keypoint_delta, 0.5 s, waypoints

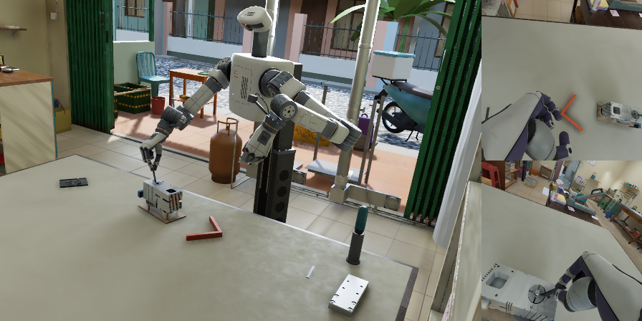R -296 608 1538, 10 97 -20, -78 -4 -63, 0, tips 16 40 124, 17 51 125, 7 45 62, -10 43 56, -22 42 51. L 44 466 1354, -41 72 56, 25 -51 82, 11, tips 18 -29 106, 17 -66 108, 6 -43 74, -10 -40 66, -21 -39 60. Base. Camera 778, 3 34 94, 100 -9 0

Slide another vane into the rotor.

R529498472461507536462506536t501510496i502489495m500499501r500499500l501500500 L500500500501498503499502496t500500500i500500500m500500500r500500498l500500500 B500500501
